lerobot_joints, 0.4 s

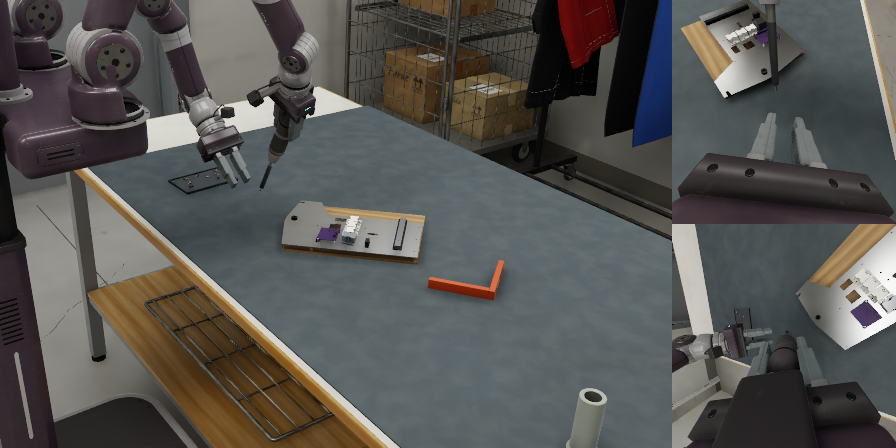R joints 5 18 50 83 60 34 -65, 473 -113 244, 19 47 -86, 18 -88 -44, 36. L joints 1 48 68 49 81 46 11, 435 33 79, 8 -72 -69, -99 1 -13, 24. Torso joints 815. Base. Camera -435 -1485 845, 54 71 -45, 80 -60 2
{"right_j1.pos": 4.6, "right_j2.pos": 18.1, "right_j3.pos": 49.7, "right_j4.pos": 83.4, "right_j5.pos": 60.4, "right_j6.pos": 34.4, "right_j7.pos": -64.8, "right_grip.pos": 39, "left_j1.pos": 0.8, "left_j2.pos": 47.6, "left_j3.pos": 67.8, "left_j4.pos": 48.5, "left_j5.pos": 80.8, "left_j6.pos": 46.5, "left_j7.pos": 11.3, "left_grip.pos": 26, "t1.pos": 814.9, "forward.pos": 0.0, "left.pos": 0.0, "turn_left.pos": 0.0}

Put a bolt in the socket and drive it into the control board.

{"right_j1.pos": 2.7, "right_j2.pos": 28.3, "right_j3.pos": 34.8, "right_j4.pos": 80.8, "right_j5.pos": 35.9, "right_j6.pos": 28.2, "right_j7.pos": -37.6, "right_grip.pos": 28, "left_j1.pos": 2.2, "left_j2.pos": 43.7, "left_j3.pos": 72.1, "left_j4.pos": 45.5, "left_j5.pos": 72.7, "left_j6.pos": 42.8, "left_j7.pos": -9.8, "left_grip.pos": 26, "t1.pos": 815.0, "forward.pos": 0.0, "left.pos": 0.2, "turn_left.pos": 0.0}
